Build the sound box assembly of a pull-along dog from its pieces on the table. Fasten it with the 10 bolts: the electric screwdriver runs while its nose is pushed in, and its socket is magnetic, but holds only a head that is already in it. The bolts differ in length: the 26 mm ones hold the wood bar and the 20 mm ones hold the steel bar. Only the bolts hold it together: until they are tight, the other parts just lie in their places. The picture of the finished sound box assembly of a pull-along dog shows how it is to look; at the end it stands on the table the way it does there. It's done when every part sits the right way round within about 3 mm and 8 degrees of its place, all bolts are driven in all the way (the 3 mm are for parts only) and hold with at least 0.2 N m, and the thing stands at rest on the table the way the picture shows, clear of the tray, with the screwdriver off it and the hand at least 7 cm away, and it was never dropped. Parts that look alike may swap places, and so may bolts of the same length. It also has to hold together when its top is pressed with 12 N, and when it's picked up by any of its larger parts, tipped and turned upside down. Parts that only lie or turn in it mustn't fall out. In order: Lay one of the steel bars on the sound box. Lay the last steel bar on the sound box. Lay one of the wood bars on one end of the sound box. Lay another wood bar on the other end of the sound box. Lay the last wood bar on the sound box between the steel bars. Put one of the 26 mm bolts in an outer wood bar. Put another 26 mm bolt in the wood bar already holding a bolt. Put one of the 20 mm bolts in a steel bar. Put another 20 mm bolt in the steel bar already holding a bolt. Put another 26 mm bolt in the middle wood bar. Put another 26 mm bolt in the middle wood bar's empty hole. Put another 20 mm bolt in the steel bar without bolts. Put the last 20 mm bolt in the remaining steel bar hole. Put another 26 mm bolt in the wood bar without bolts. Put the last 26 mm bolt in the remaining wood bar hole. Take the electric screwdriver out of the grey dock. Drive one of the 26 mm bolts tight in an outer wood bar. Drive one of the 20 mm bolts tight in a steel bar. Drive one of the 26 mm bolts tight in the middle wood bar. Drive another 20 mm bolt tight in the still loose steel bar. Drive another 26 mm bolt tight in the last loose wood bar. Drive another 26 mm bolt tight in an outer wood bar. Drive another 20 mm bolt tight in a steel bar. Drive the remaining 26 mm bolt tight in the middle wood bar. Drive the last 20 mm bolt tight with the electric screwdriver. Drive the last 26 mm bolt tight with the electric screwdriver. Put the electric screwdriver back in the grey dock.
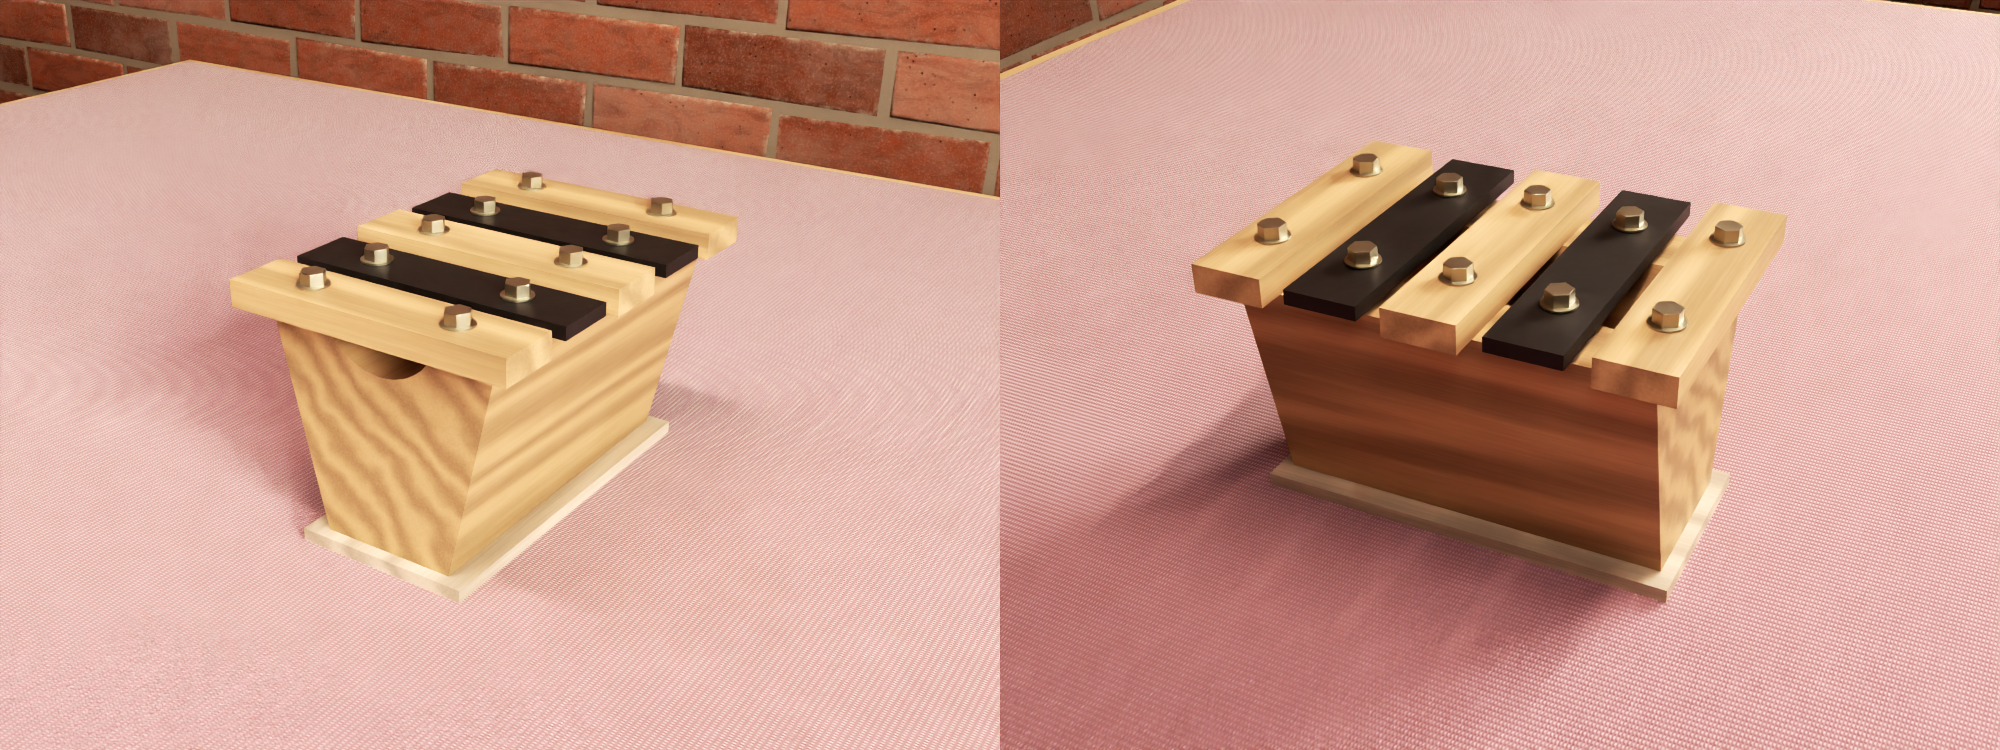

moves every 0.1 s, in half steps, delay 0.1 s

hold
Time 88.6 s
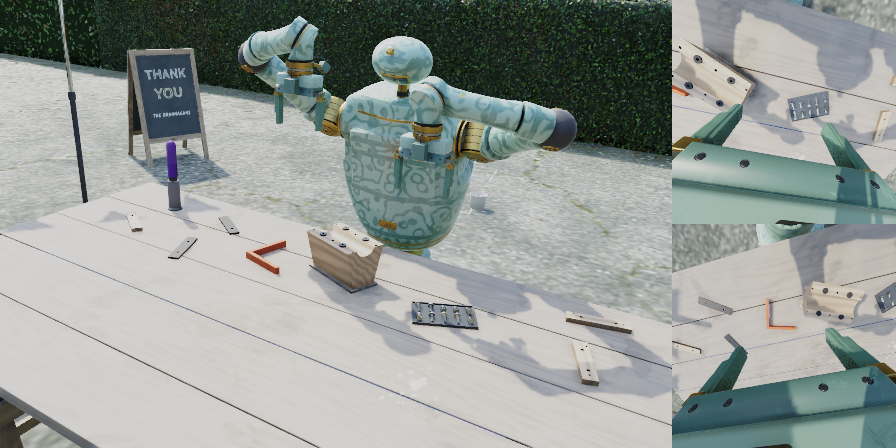C521 R473584617499600499586500450110e438545676 L549608572504600500588497452110e621567573

R502498501 L500498500
hold
hold
R499500502
L501500503
hold
hold
R502498501
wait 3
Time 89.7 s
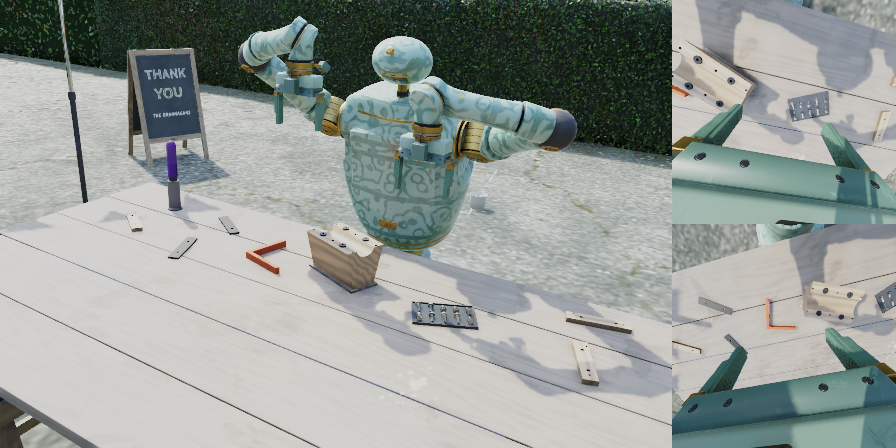C521 R473584617499600499586500450110e438546676 L549608572504600500588497452110e621567573

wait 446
L502496501
R501488503 L502488501e503482506
R502474504 L501474503e505460515
R503458506497500501500e512458512 L501458505e505442519
R501448505e515446514 L502448504497500501500e506432522
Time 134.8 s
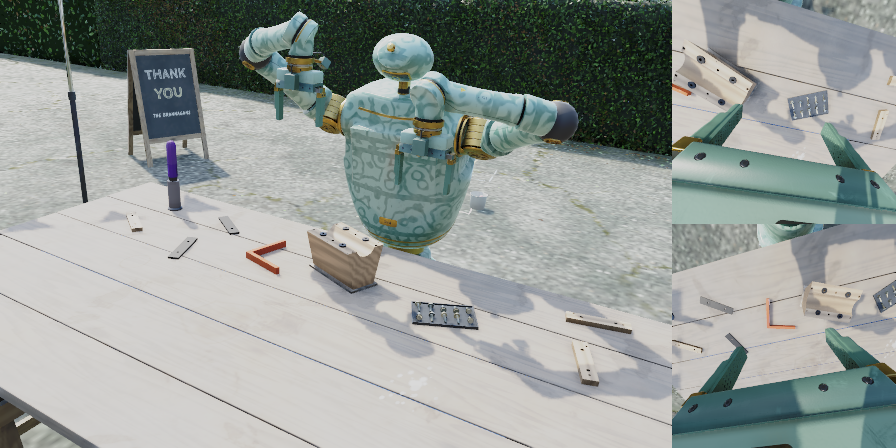C521 R473580618499600498586500450110e438543677 L549604572504600500588497452110e622563574

R502438504e518434513 L501438503e505424524
R502436501e517430510 L501436503e503422523
R500434500e517424510 L500432500e501418522
R500436500e514426508 L500436500e501420519
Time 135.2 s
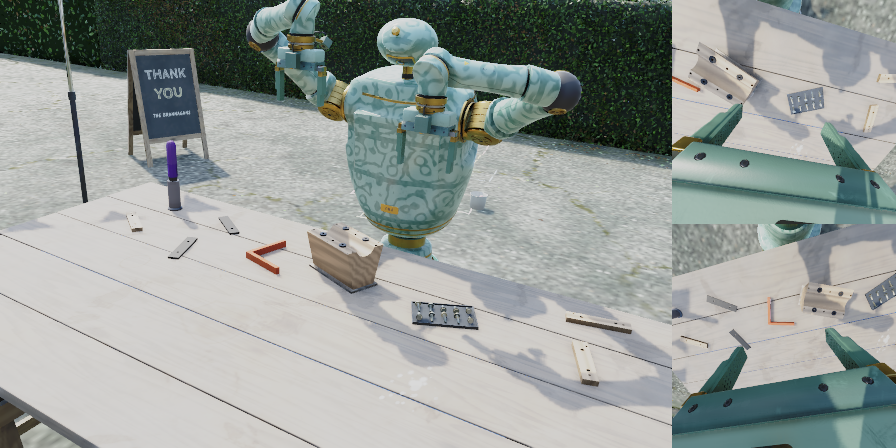C521 R474565618499600498586500450110e444527681 L549589572504600499588496452110e622543581

R500438500e509428505 L500438500e501426514
R498448499e503434502 L500448500e499434509
R499460497e498444499 L500460500e501446503
R499474497502500501500e493458496 L499474497503500499500e499460497
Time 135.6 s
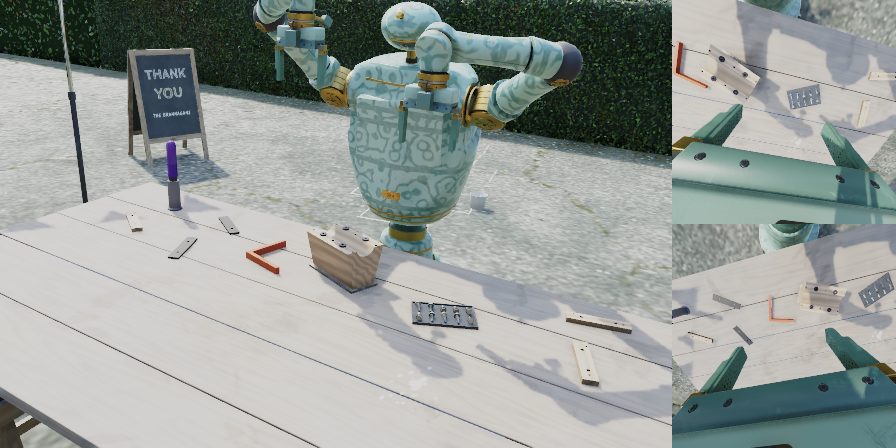C521 R473554618499600498587500450110e448516682 L549578572504600499588496452110e622530585

R499488497e491474495 Le499476495
R498498499
hold
hold
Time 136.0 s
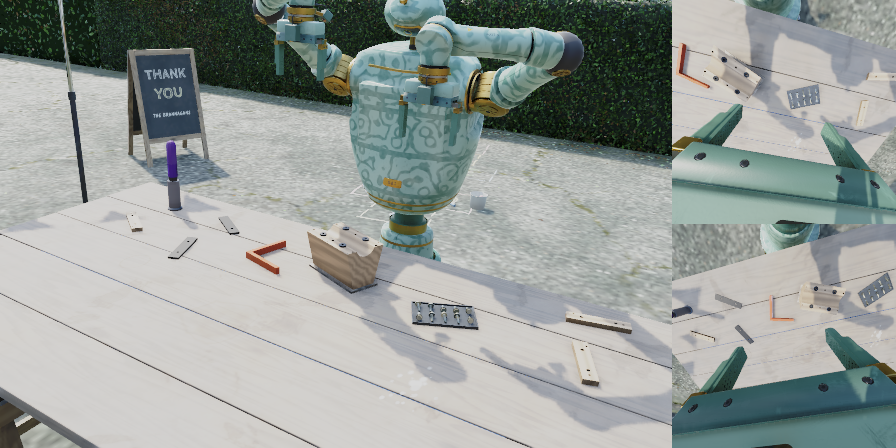C521 R473553617498600498586501450110e447513681 L549577572504600501588497452110e621527585

hold
hold
hold
hold
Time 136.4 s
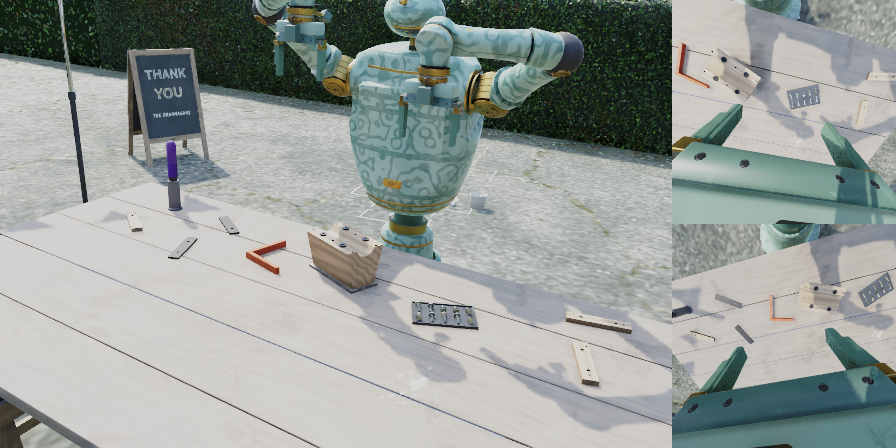C521 R473553617498600498586500450110e447513682 L549577572504600500588497452110e621527585

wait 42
R502500501501500498500
hold
R506500501500500496500
R512502503501502491500
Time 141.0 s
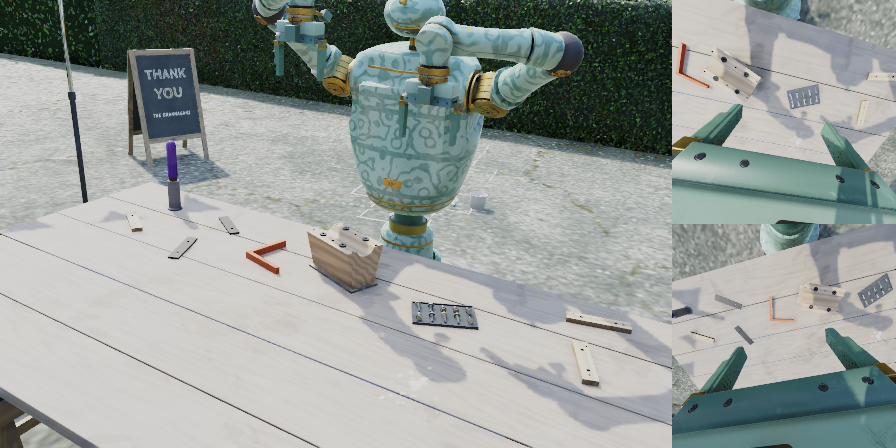C521 R473553617499600499586500450110e447513681 L549577572504600500588497452110e621527585

R518502501500504488500e495504504
R522504501500504484500
R527502502500504479500e493506505
R533502503501506475500e491506507
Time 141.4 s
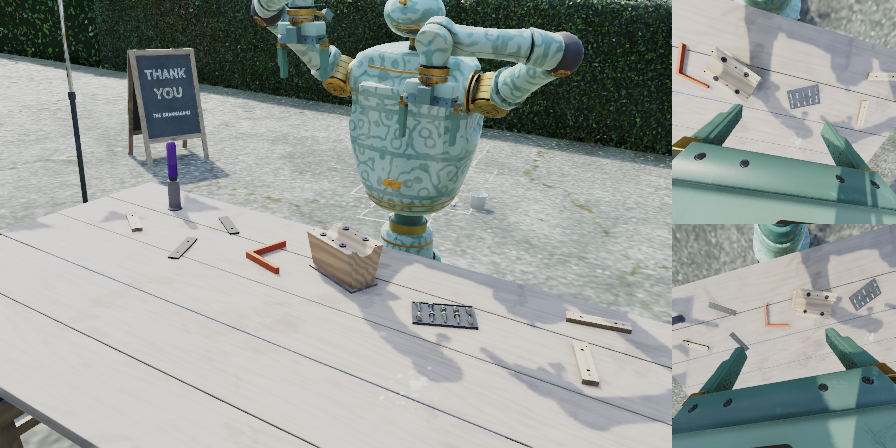C521 R478554618509600499585491448110e446514682 L549577572504600500588497452110e621527585

R537498503500508472500
R544496505502510469500e486512504
R546492504503512463500e487510506
R552486503505514459500e487512506
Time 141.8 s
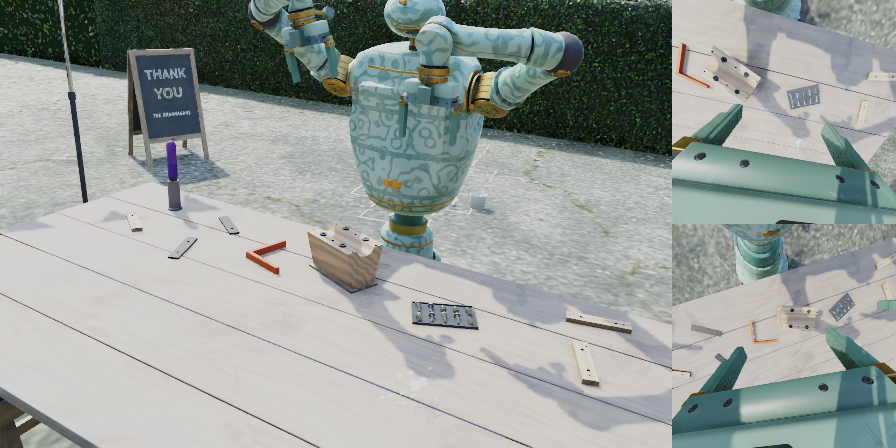C521 R486554618530595499578475442110e443516683 L549577572504600500588497452110e621527585

R555480502507516456500e485518505
R556470500509518452500e483518506
R556460500512522447500e481520509
R554448499515524444500e481520509
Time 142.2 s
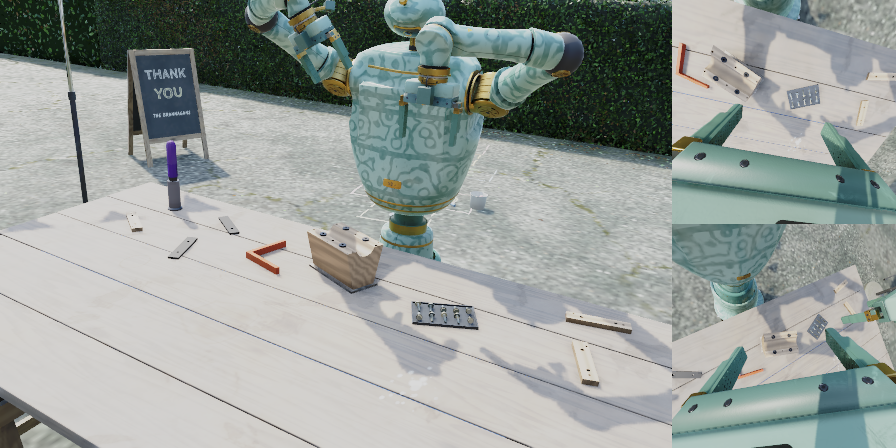C521 R499549618559581498558456432110e440520684 L549577572504600500588497452110e621527585

R549438496519528439500e480524511
R540428491524530435500e481524512
R530418488530530434500
R517408482536530431500e480526511
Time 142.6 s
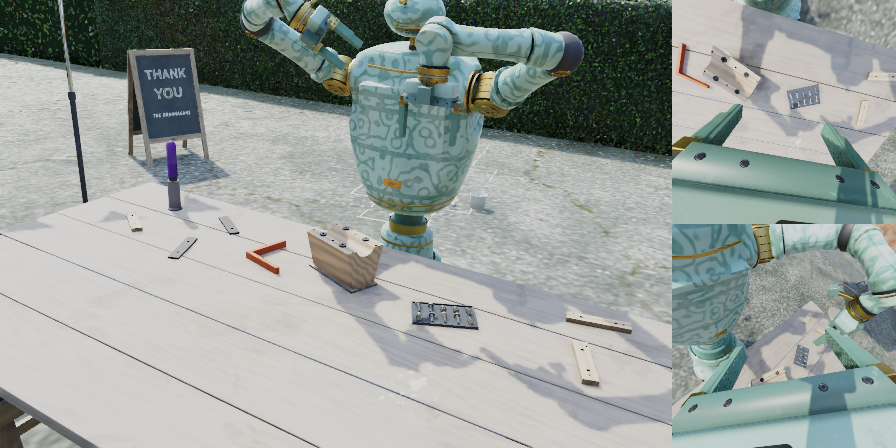C521 R509535617587549493521451416110e437524686 L549577572504600500588497452110e621528585

R503402476541532427500
R486402469545532424500e479524516
R465402461551530421500
R446408454556528420500
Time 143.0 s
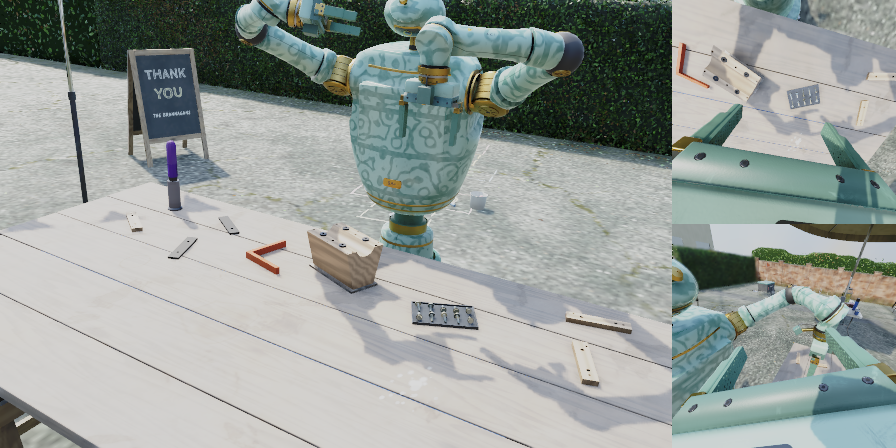C521 R510513611598503480481479404110e433529689 L549577572504600500588497452110e621527585

R428418449562524418500e482528519
R411432446566522416500
R397450442568518415500
R387472440570514411500
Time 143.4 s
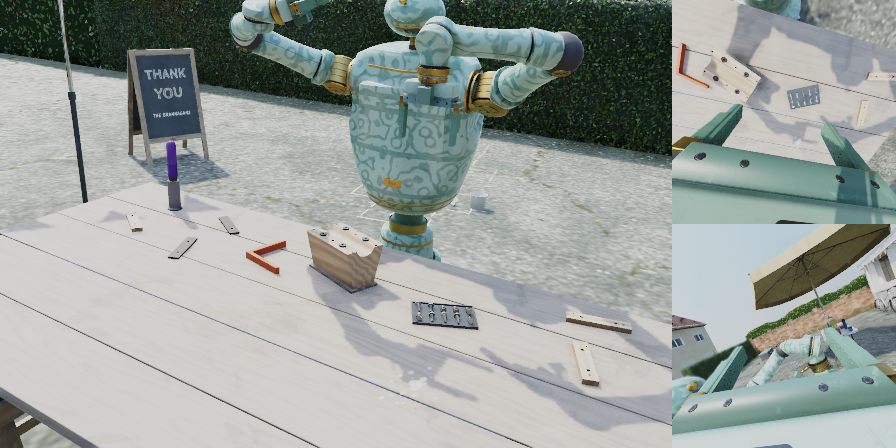C521 R497497601585467460469531410110e430533691 L549577572504600500588497452110e621527585

R380494439573510411500e485526521
R384520441576508410500
R386546442579504409500
R392580439582502407500
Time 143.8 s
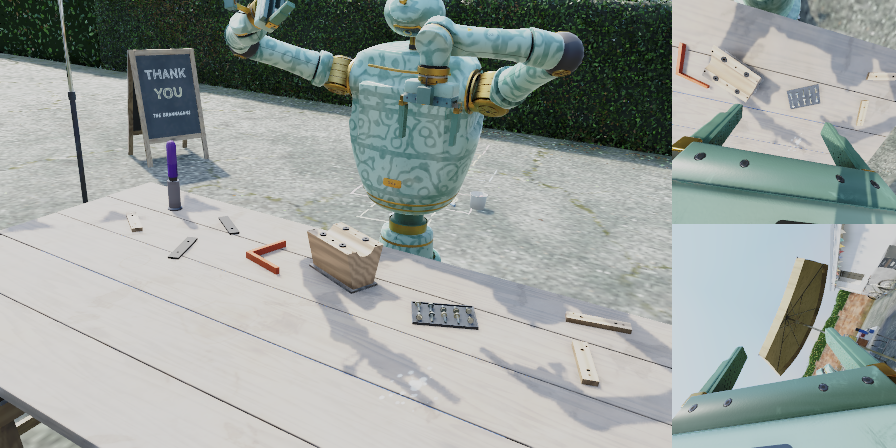C521 R471494588554452431501582443110e427539696 L549577572504600500588497452110e621527585

R401616435590504406500
R421646437594506414500e494524499
R440662448592506426500e498522487
R456664460587510439500e501516478
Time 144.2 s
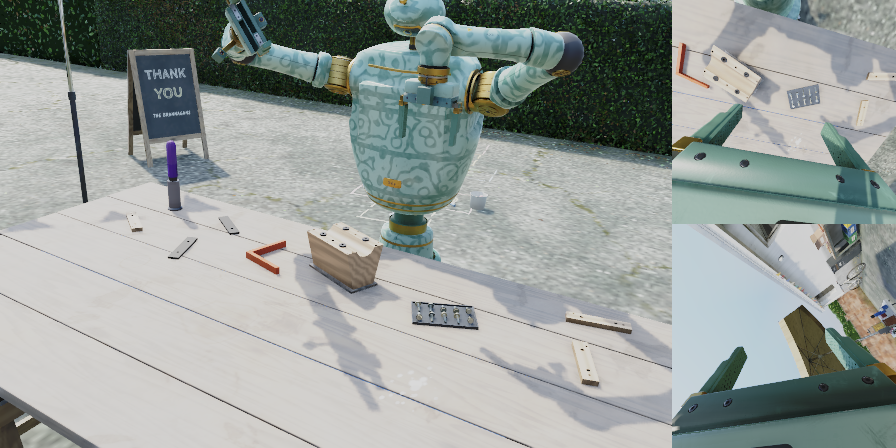C521 R449522572526485405564577505110e425545696 L549577572504600500588497452110e621527585

R465662473584514452500
R472654488580518463500e508508467
R477644503574520469500
R479638516572522473500e509512466
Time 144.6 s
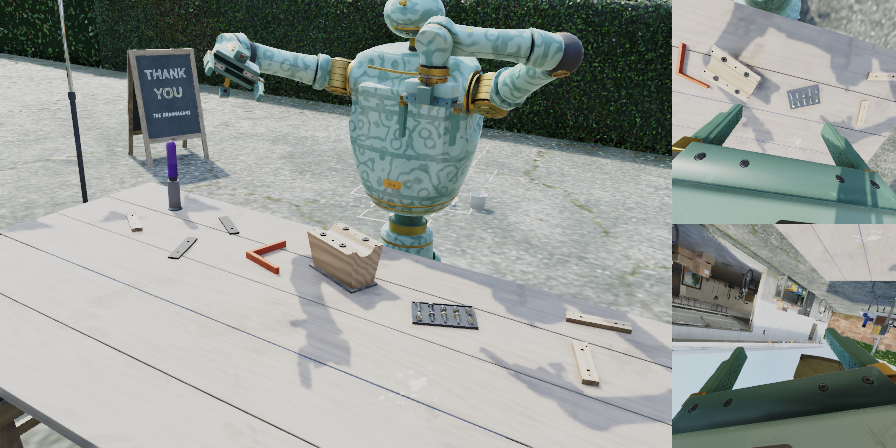C521 R441557567518534408587538532110e426548690 L549577572504600500588497452110e621528585

R479626527567524477500e510512467
R481618536564526482500e510514467
R484602544560526484500e511510469
R485596549558526488500e509514468
